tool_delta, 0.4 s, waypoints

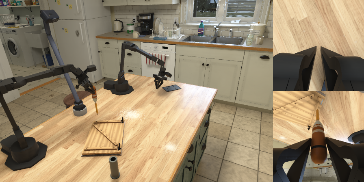R -295 521 1093, 46 86 22, -44 0 90, 31. L 143 698 1480, -23 93 -27, -52 12 85, 9. Camera 784, -2 44 90, 100 5 0

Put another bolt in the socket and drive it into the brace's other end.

R531489512493502488496 L418524477497483499501
